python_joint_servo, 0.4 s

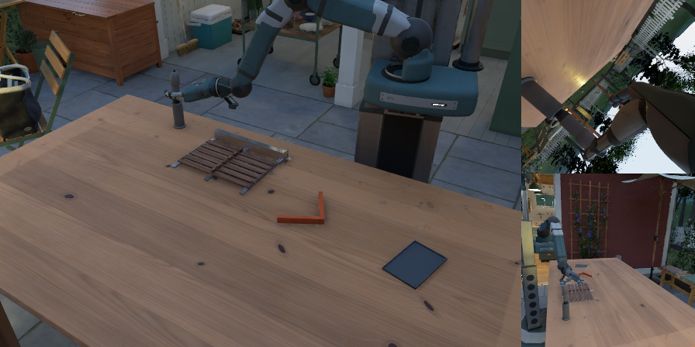R joints 87 66 89 -56 -90, 64 -739 184, -56 -82 -12, 83 -55 -9, 95, tips 15 -8 124, 21 101 126, 4 102 125. Torso joints 711. Base. Camera 1469 41 880, -79 -28 -55, -32 95 -1
arm.servo_j([1.519, 1.144, 1.557, -0.980, -1.572])
arm.gripper.move(0.095)
arm.move_thumb(0.015, -0.008, 0.124)
arm.move_index(0.021, 0.101, 0.126)
arm.move_middle(0.004, 0.102, 0.125)
torso.move(0.711)
base.move(0.000, 0.000, 0.000)

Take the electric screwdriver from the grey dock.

arm.servo_j([1.534, 1.164, 1.509, -0.951, -1.572])
arm.move_middle(0.004, 0.102, 0.126)
